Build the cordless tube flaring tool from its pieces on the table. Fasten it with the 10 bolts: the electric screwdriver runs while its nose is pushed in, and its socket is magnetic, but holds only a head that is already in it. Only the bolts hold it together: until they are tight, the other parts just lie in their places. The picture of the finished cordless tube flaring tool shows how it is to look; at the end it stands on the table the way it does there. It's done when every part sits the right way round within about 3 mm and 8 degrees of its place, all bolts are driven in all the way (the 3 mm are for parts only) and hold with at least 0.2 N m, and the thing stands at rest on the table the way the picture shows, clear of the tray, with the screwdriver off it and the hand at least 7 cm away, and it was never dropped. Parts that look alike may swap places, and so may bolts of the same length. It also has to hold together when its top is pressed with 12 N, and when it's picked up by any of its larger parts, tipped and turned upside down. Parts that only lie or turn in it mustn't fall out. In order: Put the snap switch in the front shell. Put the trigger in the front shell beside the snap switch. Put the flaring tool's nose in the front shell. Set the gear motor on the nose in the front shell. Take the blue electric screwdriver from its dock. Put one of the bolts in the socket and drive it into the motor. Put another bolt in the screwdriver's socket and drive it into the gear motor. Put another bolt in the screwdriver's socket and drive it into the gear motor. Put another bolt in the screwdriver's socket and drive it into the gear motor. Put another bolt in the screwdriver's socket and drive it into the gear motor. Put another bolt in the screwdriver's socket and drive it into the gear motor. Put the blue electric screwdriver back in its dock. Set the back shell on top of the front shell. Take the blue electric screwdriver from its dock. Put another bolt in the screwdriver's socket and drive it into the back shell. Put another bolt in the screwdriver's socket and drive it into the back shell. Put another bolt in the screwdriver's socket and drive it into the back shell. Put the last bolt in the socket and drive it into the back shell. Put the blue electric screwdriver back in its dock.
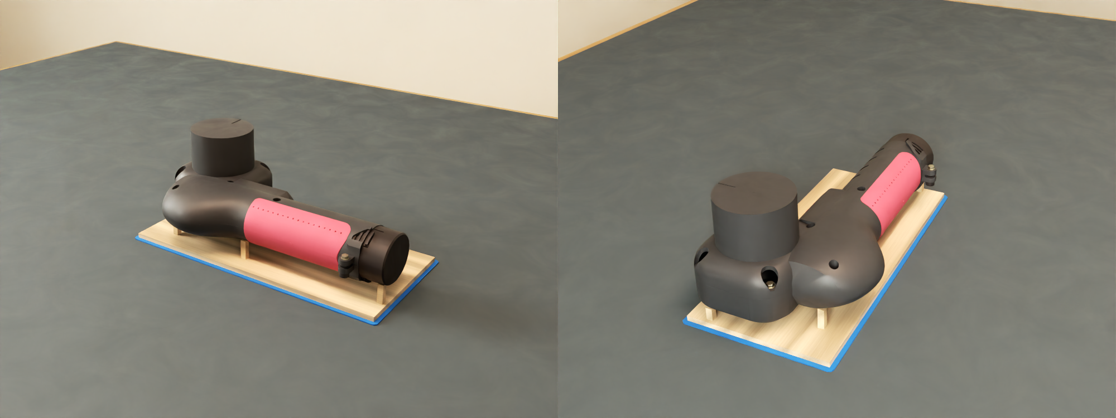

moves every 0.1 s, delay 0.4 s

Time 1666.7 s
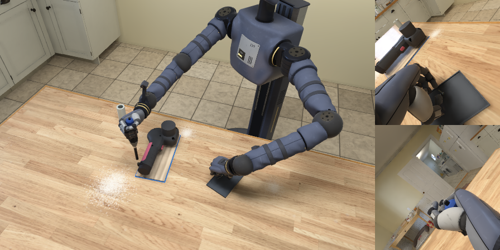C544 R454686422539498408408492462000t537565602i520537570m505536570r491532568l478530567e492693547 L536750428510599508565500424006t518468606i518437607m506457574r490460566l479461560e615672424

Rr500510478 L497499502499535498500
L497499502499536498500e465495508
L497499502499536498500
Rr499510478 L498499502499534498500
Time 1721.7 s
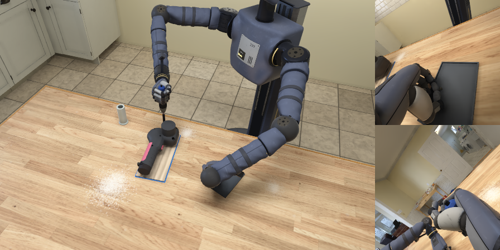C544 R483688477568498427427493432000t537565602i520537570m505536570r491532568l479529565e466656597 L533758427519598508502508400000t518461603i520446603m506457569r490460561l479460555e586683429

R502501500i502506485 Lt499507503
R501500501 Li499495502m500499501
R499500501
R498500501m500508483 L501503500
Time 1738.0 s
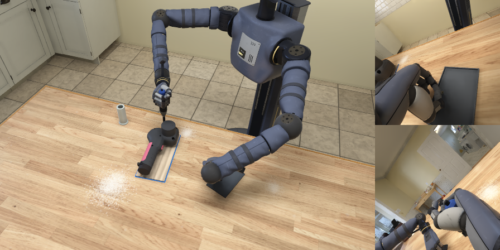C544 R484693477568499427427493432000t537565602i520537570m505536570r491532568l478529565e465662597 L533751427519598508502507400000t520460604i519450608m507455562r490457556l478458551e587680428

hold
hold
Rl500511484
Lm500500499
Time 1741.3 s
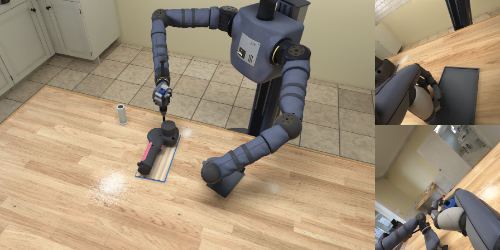C544 R484693477568499427427493432000t537565602i520537570m505536570r491532568l479529565e465662597 L533751427519598508502507400000t520459605i519450608m507455562r490457556l478458551e587680428

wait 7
Ri500506485
Rr499510478
hold
Rl500511484
hold
hold
hold
Ri501506485
R498499500
R498494500t497508495
R498488500
R499480500
R501479500
R502481500e501487502
R501484500
R500486499
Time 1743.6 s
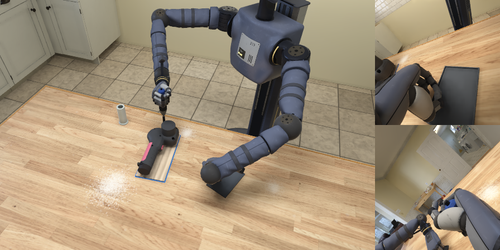C544 R483691477568498427427493432000t537565602i520537570m505536570r491532568l479529565e465661598 L532752427519598508502507400000t520459605i519450608m507455562r490457556l478458551e587680428

R500490500
Rm501508483
hold
R500499500501500500500
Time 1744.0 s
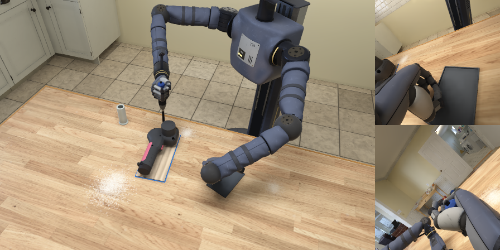C544 R483683476568499427427492432000t537565602i520537570m505536570r491532568l479529565e466657600 L532752427519598508502507400000t520459605i519450608m507455562r490457556l478458551e587681428

Rm500508483
hold
hold
Ri502506485
hold
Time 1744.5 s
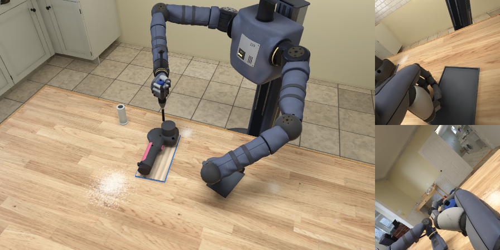C544 R483681476568499427427493432000t537565602i520537570m506536570r491532568l479529565e466655600 L532752427519598508502507400000t520459605i519450608m507455562r490457556l478458551e587680428

hold
hold
hold
Ri501506485
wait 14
Rm499508483
hold
Ri500506485
Rm500508483
hold
hold
Ri501506485
hold
hold
hold
hold
hold
hold
hold
hold
hold
Rm501508483
hold
Ri502506485r500510478
Rl499510483
hold
Rt497509495m500508483
Rr499510478
Ri501506485
hold
hold
Rl500511484
hold
hold
hold
Rt497509494
hold
hold
hold
hold
hold
Rm499508483r498510478
hold
hold
hold
Ri501506485r499510478
Rm500508483
hold
hold
hold
hold
hold
hold
hold
Rm501508483 L500497500
L500491500
L500486500499504500500m500500501
L499489501498513501500t499494496i501504495m500501504r500502502l501501502
L498495502497522503500t498503501i499495499r500502504l501502505
L497500503496529503500t498508502i499489500m499500507r500502509l501503506
L496503503495533502500t498509503m499500505l500501506e480494506
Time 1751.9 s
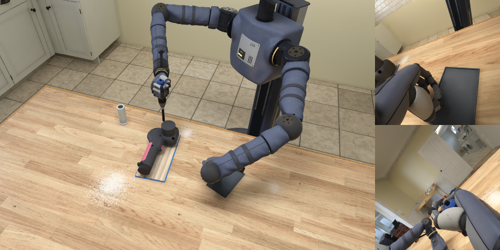C544 R483681476568499427427493432000t536565602i520537570m506536570r491532568l479529565e466655600 L532750427519598508502507400000t520459605i519450608m507455562r490457556l478458551e588680428

Rm500508483r500510478 L496505502496533501500t499507501r500501505
L496505502497530500500m500500502r500500502l500500502
L497505501498525499500t500501499m500500502l500500501
Rr499510478 L497504500499520499500m500500502r500500501
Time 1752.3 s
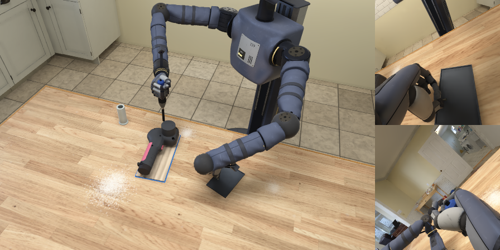C544 R483681476568499427427493432000t536565602i520537570m506536570r491532568l479529565e466655600 L531748427516599496466501406000t518463606i519443607m506456568r490459562l479461556e581677429

L498502500499514499500m500500502l500500501
L499501500499508500500m500500502
Rt498509495 L500500500500504500500m500500502
hold
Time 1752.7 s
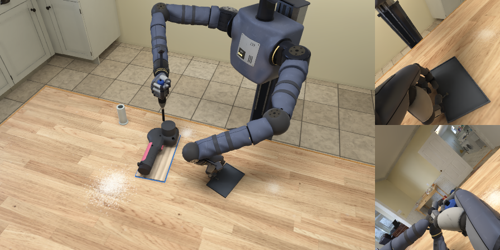C544 R483681476568499427427493432000t537565602i520537570m506536570r491532568l479529565e466655600 L530750427512598486433498426005t518467606i518439608m506456571r490460565l479461559e576677431

Ri500506485
hold
hold
Ri501506485
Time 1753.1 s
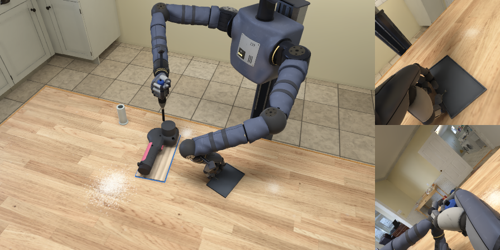C544 R483681476568499427427493432000t537565602i520537570m506536570r491532568l479529565e466655600 L529750427511598484422498437005t518467606i518439608m506456573r490460566l479461560e574677432

Rt497509494
hold
Rm499508483
Rt497509494
hold
hold
hold
hold
Rm500508483
hold
hold
hold
Rr498510478
hold
hold
Rm501508483
Rr499510478
hold
hold
Ri502506485
hold
hold
Ri501506485
hold
Rm500508482l500511484
hold
Rr499510478
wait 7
Rm499508483
hold
hold
hold
L501501500499502500500t500501500i500498500
Rm500508483 L503504500499505501500
L505506500499509502500
L507508500499513503500i499500500e507496496
L506510501498513503500
L504510501499510502500
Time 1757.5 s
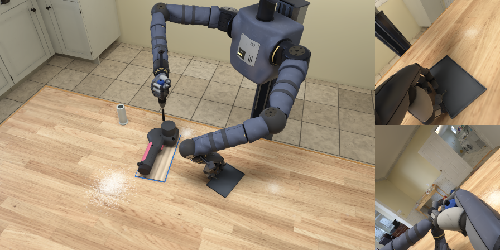C544 R483681476568499427427493432000t537565602i520537570m505536570r491532568l479529565e466655600 L529751427511598483421498438005t518467606i518439608m506456574r490460566l479461560e574677432

L503510500499506501500
Rl499510484 L501509500
L500506500
hold
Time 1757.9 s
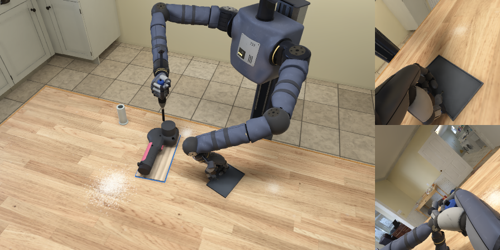C544 R483680476568499427427493432000t537565602i520537570m505536570r491532568l479529565e466655600 L531755427503598480412493454006t518468606i518437608m506456574r490460566l479461560e577676431

hold
Rm501508483 Li500499502
L499504500t500501500i500498503
hold
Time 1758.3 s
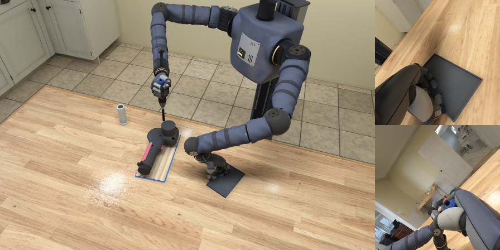C544 R484680477568499427427493432000t537565602i520537570m505536570r491532568l478529565e466655600 L532757427502598479410493457006t518468606i518438606m506456574r490460566l479461560e577677431

Ri500506485r500510478 Lt500496501i500502503
Rm500508483l500511484 Li500503502
hold
Ri501506485 Lt500497500i500504501
Rr499510478 Li500503501
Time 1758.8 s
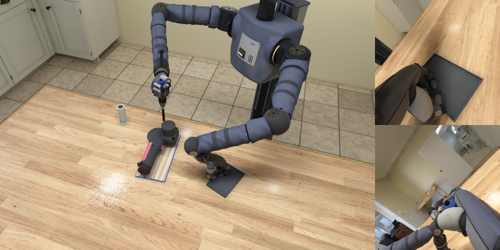C544 R483680477568499427427493432000t537565602i520537570m506536570r491532568l478529565e466655600 L532757427502598479410493457006t518469606i519438606m506456574r490460566l479461560e577677431

Li500503501
Lt500499500i500503501
Lt499498501i500503502
Li500503502
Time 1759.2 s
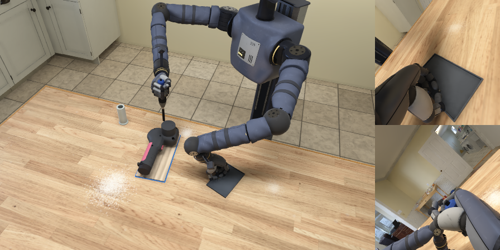C544 R483680477568499427427493432000t537565602i520537570m506536570r491532568l479529565e466655600 L532757427502598479410493457000t518464606i519443606m506456574r490460566l479461560e577677431

Lt499497501i500502502
L500503500t500499499i500501500
L500499499t501494496i501505496m500500498r500500497l500500498
L501494499t501489493i502510493m500500497
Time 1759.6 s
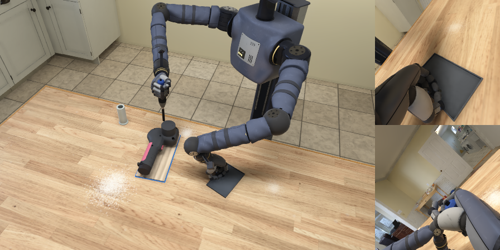C544 R483680477568499427427493432000t537565602i520537570m506536570r491532568l479529565e466655600 L531757427502598479410492457000t518462606i519447606m506456574r490460566l479461560e577677431

L500489500t501488493i502511493m500500497r500500497l501500497
L500487501t501487493i502512493m500500497r500500497l501499497
L501489501i502512492m500500497r500500497
L501492500m500500497r500500497l500500498
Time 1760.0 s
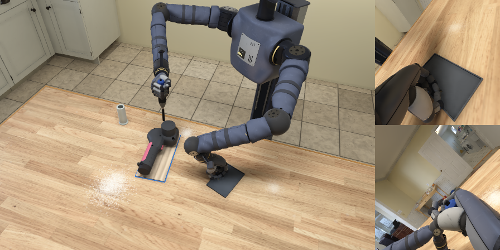C544 R483681477568499427427493432000t537565602i520537570m506536570r491532568l479529565e466655600 L532757427502598479410492457000t518461606i519448607m506456574r490460566l479461559e577677431

L500495500m500500497r500500497l500500498
Lm500500497l500500498
Lm500500497r500499497l500499498
Rm499508483r498510478 L500500500m500500497l500499498
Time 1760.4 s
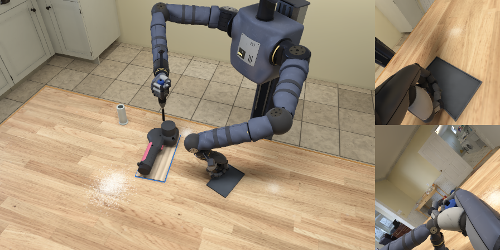C544 R483680477568499427427493432000t537565602i520537570m506536570r491532568l479529565e466655600 L532752427502598479410492457000t518460606i520448608m506456570r490460561l479460556e578675430

Lm500500497
Lm500499498r499499499l500499498
Ri502506485m500508483
Rr499510478 Li502513491r499499499
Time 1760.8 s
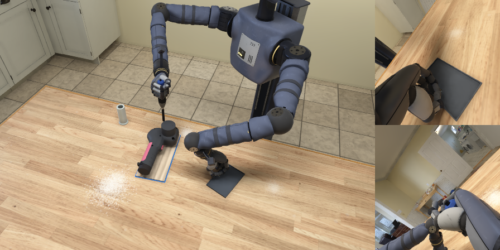C544 R483680476568499427427493432000t537565602i520537570m506536570r491532568l479529565e466655600 L532751427502598479410492457000t518460606i520448608m506456566r490460558l479460553e579674430

Lr500499499
Ri501506485
Lt502488492
Lr500499500
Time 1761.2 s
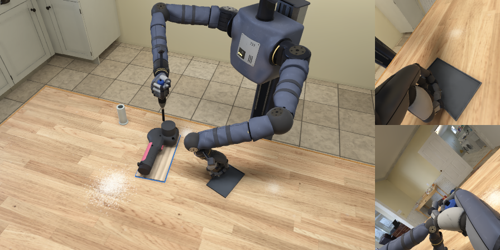C544 R483681476568499427427493432000t537565602i520537570m505536570r491532568l479529565e466655600 L532751427502598479410492457000t518460606i520448608m506455563r490458557l478458551e579675430

hold
hold
hold
hold
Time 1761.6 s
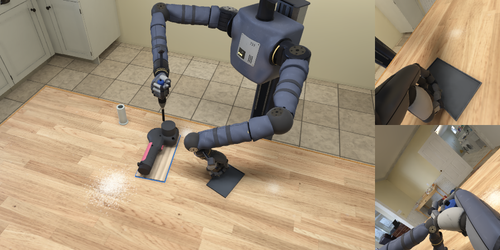C544 R483681476568499427427493432000t537565602i520537570m505536570r491532568l479529565e466655600 L532751427502598479410492457000t518460606i519448608m506455563r490458556l478458551e579675430

hold
Lt502488493
hold
hold
Rm501508483
hold
Rr500510478
Li503513490
Rm500508483
Rr499510478
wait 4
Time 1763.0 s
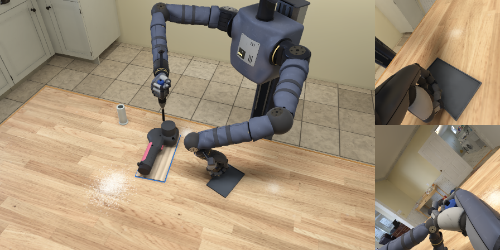C544 R483681476568499427427493432000t537565603i520537570m506536570r491532568l479529565e466655600 L532751427502598479410492457000t518460606i519448608m506455563r490457556l478458551e579675430

Rt497509495
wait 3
R500497500 L500499501500498500500
R500493499 L498498503499494500500
R501488496500499501500 L496496505498488499500
R502485491500498501500 L495494507497481498500
R502483483500497500500 L494493508496474498500e494499502
R502483477500495500500 L492493509495469499500
R499480473499496499500t497509494 L491492510495467498500
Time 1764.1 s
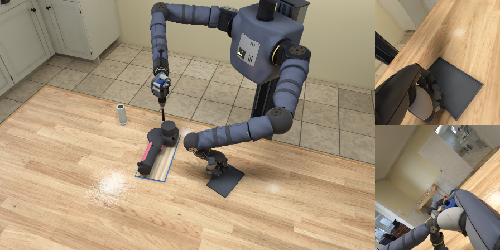C544 R483678476568499427427492432000t537565603i520537570m506536570r491532568l479529565e466654599 L531750428504597478415492448000t518460606i519448608m506455563r490457556l478458551e578675431

R495477472498498497500m499508483 L492492511495466498500
R489477474498500494500e506491475 L492492510495466497500e502498499
R482479476499503491500t497509494r498510478 L491491510496466497500
R478483479501506488500m500508483 L491491510496466496500
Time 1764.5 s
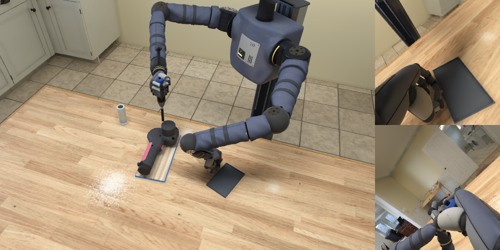C544 R484672468572497431431492428000t537565603i520537570m506536570r491532568l479529565e467651593 L528748431516596476440490421000t518460606i519448608m506455563r490457556l478458551e576675431

R475486483502508485500e502502489 L492492509497465496500
R471490487503509482500 L493492508498465496500
R468496489504510480500i500506485e501505494 L494492508498466495500e513496494
R467503491505510478500r499510478 L494492509499466494500
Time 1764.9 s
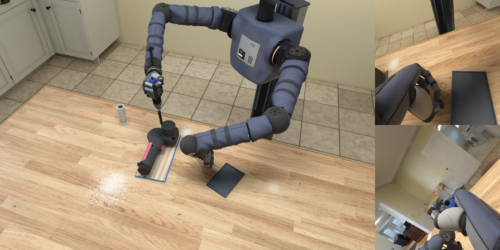C544 R476661455569485429429500430000t536565602i520537570m505536570r491532568l479529565e469649581 L524743437534593483493485401000t518460606i519448608m506455563r490457556l478458551e577675431

R467508493506509477500e501506494 L493492509500465494500
R468513494507508477500i501506485l499510485 L493492507500465495500t501489494e518495494
R472516495507507478500r499513482 L493491507501466495500
R478516498507506480500r499514484 L493491508502466495500i503513489
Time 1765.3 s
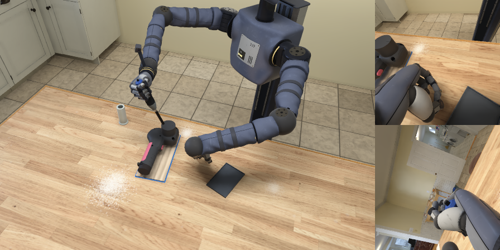C544 R462659449552470420424526441000t536565602i520537570m505536570r491530566l479529565e470651578 L521740441545589502542481411000t518460606i519448608m506455563r490457556l478458551e582674428

R481518499507505481500r499514483l500510484 L494493509503465495500
R483514500505504484500r499514486 L494491508503465496500e526492494
R487511500505503487500r499514484 L495491507504465496500
R490508501504502490500r499514487 L496491508504465496500
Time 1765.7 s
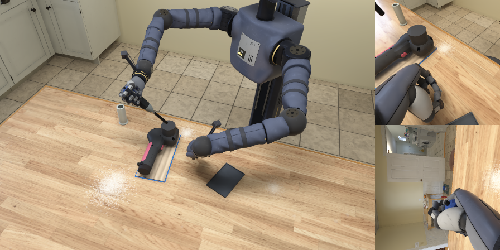C544 R449666447532464412432556452000t536565602i520537570m505536570r491528562l478529565e470654575 L518736445545585528579477444000t518460606i519448608m506455563r490457556l478458551e591672426

R493505501503501493500r499514485 L497491509505466497500
R496503501502501496500m501508483r499514487 L497491509505466498500e525489498
R498500501r499514486 L497492508505465498500
Ri502506485r499515488 L497492508505466499500
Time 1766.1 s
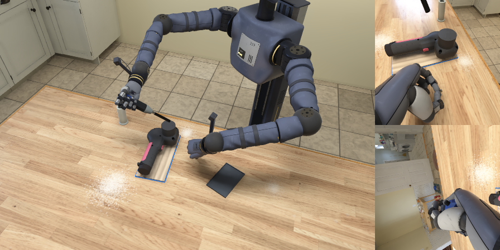C544 R443671447521465409444572459000t536565602i520537570m505536570r491528562l478529565e469661576 L515732449528580553596472491000t518460606i519448608m506455563r490457556l478458551e602669424

Rt497508495r499514487l500510483 L497493509505469500500
Rm500508483r499515489 L497493510505471500500
R499499500501500499500r499514487 L498492510505472500500
Rr498514488 L498492510505472501500e508504501
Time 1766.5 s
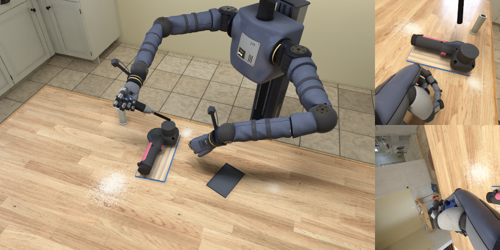C544 R442673447519465408446574461000t536565602i520537570m506536570r491528562l478529565e469662576 L512729453499575566588469537000t518460606i519448608m506455563r490457556l478458551e612664423

L497493510505471502500e505514501
L496492510505470502500
Rr499515489 L495491509505473502500
L496494508504477502500
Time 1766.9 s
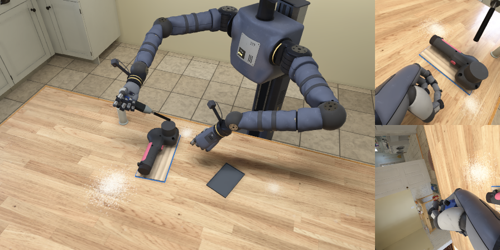C544 R441673447519465408446574461000t536565602i520537570m506536570r491529563l478529565e469663576 L510725458470570565565466568000t518460606i519448608m506455563r490457556l478458551e617663424

Ri501506485 L498497506503483501500
Rt498508495r498515489 L498498505502488500500
R501499500 L499498503501493500500
Rr498515490
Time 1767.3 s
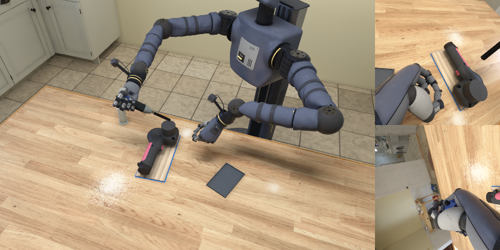C544 R441673447519465408446574461000t536565602i520537570m506536570r491529563l478529565e469664576 L507722461444565551535462586000t518460606i519448608m506455563r490457556l478458551e614668424

hold
hold
Rr499515491l499510482
Ri501505484
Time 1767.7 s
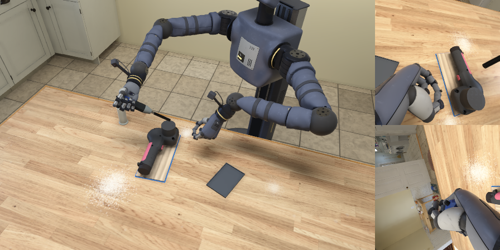C544 R441673447519465408446574461000t536565602i520538570m506536570r491529563l478529565e469664576 L507721462438564546525461588000t518460606i519448607m506455563r490457556l478458551e611668423

hold
Rr498515491
hold
Rm500508482
Rr498515492l500510482
hold
hold
hold
hold
Rr499516492
hold
hold
hold
hold
Rr498516492
hold
hold
hold
hold
Rl500510482
hold
hold
hold
hold
Rr498516493
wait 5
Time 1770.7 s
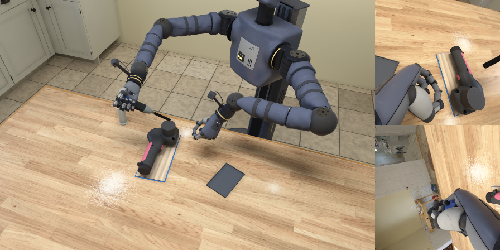C544 R441673447519465408446574461000t536565602i520538570m505537570r491530565l479529565e469664576 L507721462438564546525461588000t518460606i519448607m506455563r490457556l478458551e611668423

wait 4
R503499500500499500500
R508500499500498500500r497516492
R515502497499497501500
R522503495499495502500t497507496
R528505493498493502500i501505483
R529505492498493503500m500507481
R528505493498493503500r499516492
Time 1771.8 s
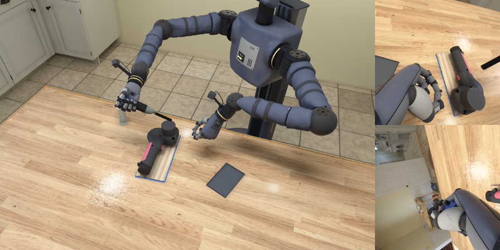C544 R445673446521464409446573458000t536565602i520538570m505537570r490530565l479529565e469665576 L507721462438564546525461588000t518460606i519448607m506455563r490457556l478458551e611668423

R527505494498494502500
R524508496499495501500
R519506498499497501500
R514505500
